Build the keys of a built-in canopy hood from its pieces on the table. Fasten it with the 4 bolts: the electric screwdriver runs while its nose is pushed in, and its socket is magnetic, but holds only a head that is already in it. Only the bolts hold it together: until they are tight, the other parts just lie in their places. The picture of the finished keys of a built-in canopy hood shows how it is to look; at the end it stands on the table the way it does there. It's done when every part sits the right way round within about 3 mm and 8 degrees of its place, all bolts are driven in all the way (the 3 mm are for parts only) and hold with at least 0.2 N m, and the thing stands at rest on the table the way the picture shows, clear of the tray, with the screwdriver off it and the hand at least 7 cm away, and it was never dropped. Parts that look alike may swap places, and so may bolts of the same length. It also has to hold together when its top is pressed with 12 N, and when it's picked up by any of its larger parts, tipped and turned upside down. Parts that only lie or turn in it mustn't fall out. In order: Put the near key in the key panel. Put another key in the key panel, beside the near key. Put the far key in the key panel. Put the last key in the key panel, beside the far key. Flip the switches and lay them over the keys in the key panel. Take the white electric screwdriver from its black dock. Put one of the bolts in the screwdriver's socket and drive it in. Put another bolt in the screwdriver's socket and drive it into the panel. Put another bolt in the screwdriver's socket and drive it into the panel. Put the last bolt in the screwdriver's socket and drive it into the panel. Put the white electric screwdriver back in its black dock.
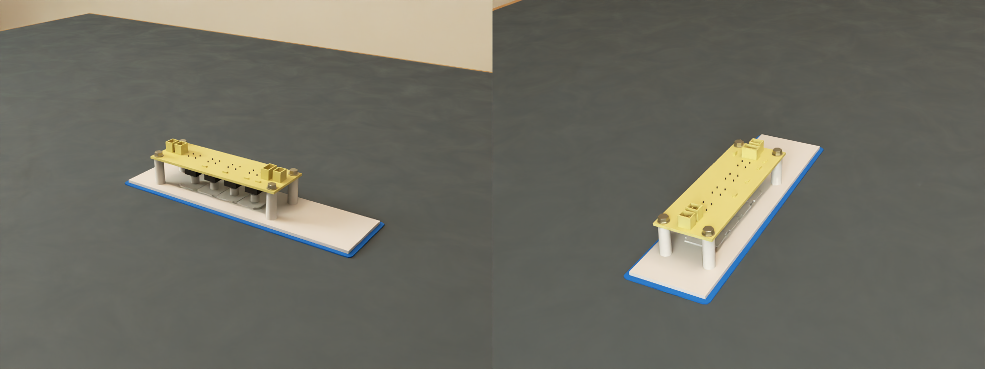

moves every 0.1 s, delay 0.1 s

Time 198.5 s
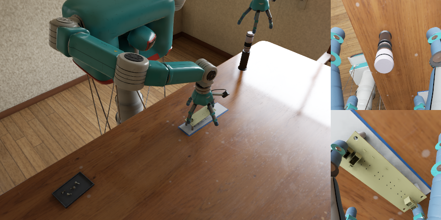C542 R537691457503600503425505434123t500432623i585500618m500568624r425500622e475615421 L604642560500600500596500474126t500572623i573500623m500427623r427500623e562586619

hold
R498498498
R497498500
R497499504
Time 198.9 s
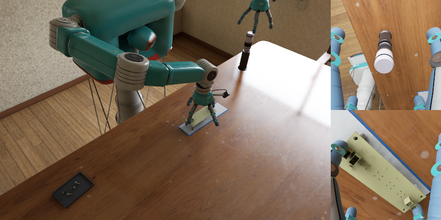C542 R537691456503600504425505434123t500432623i585500618m500568624r425500622e475615420 L604642560500600500596500474126t500572623i573500623m500427623r427500623e562586619

R498499506
hold
R499498501
R497498499
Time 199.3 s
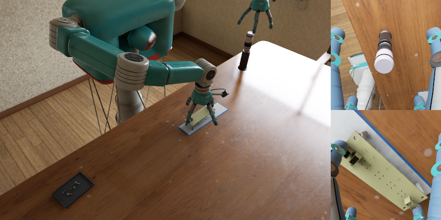C542 R536691458503600503425505434123t500432623i585500618m500568624r425500622e475615421 L604642560500600500596500474126t500572623i573500623m500427623r427500623e562586619

hold
R500498501
R501498502
R501498502
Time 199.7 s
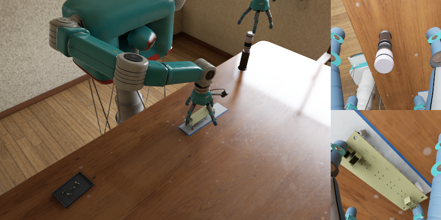C542 R536691457503600503425505434123t500432623i585500618m500568624r425500622e475615420 L604642560500600500596500474126t500572623i573500623m500427623r427500623e562586619

R501498499
R501499495
R501499495
R502499498
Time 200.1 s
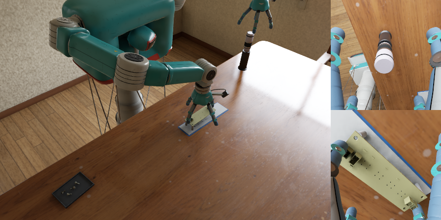C542 R537691457503600503425505434123t500432623i585500618m500568624r425500622e475615420 L604642560500600500596500474126t500572623i573500623m500427623r427500623e562586619

R502499501
hold
R500498501
R497498500
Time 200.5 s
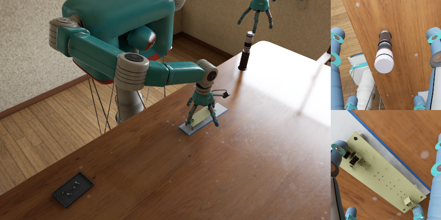C542 R537691456503600503425505434123t500432624i585500618m500568624r425500622e476615421 L604642560500600500596500474126t500572623i573500623m500427623r427500623e562586619

hold
R498499501
R499498502
hold
